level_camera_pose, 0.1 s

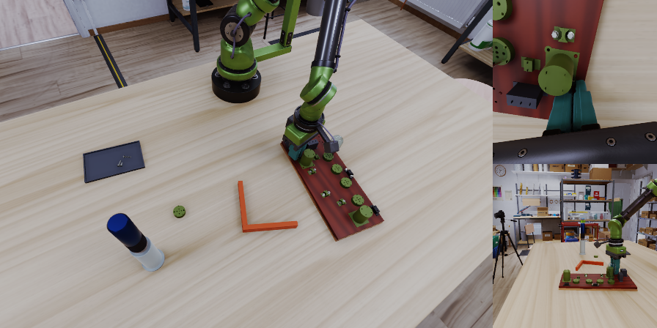R 175 554 421, 2 100 3, -75 3 -66, 6. Camera 588, 6 83 56, 100 -7 0
R544639355502600503425503434006

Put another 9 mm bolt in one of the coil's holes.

hold
